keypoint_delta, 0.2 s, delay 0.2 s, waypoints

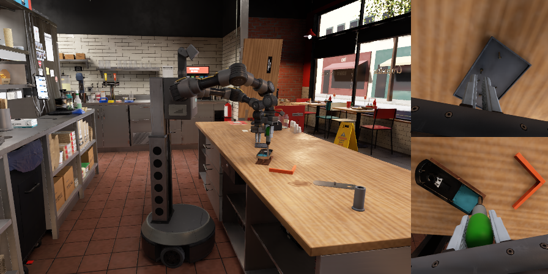R 386 327 1703, 0 100 0, 45 0 -89, 35. L 420 474 2224, 1 100 0, 99 -1 16, 11. Base. Camera 1272, 0 19 98, 100 0 0

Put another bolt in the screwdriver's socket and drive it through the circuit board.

R501503501516500467485499530 L501500500499500500499500500 B500500501
